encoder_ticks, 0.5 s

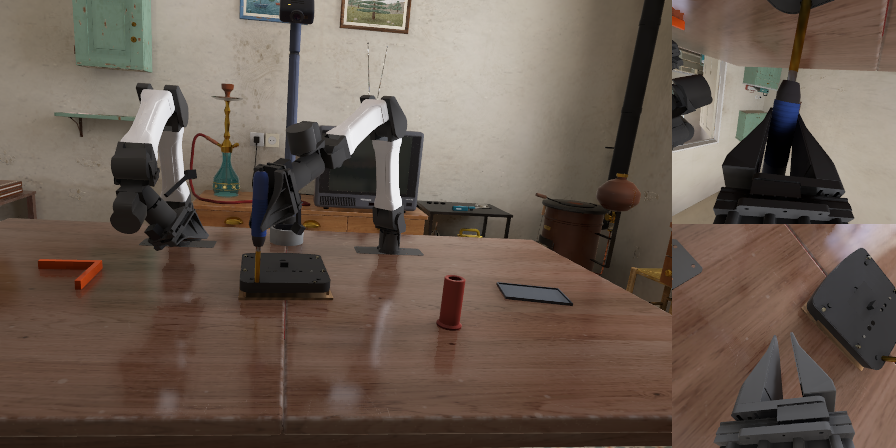R joints -2 17 110 77 56 17, 270 -202 85, -32 58 -75, 52 77 37, 18. L joints 43 12 107 -6 90 0, 445 -58 159, 67 -63 -39, 68 73 -1, 30. Camera 1360 -9 386, -97 11 -23, 10 99 7
2023,2245,3299,2925,2682,2239,18,2535,2186,3267,1978,3068,2053,30

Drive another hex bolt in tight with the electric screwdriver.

2023,2245,3299,2925,2682,2239,18,2479,2188,3267,1974,2975,2113,20
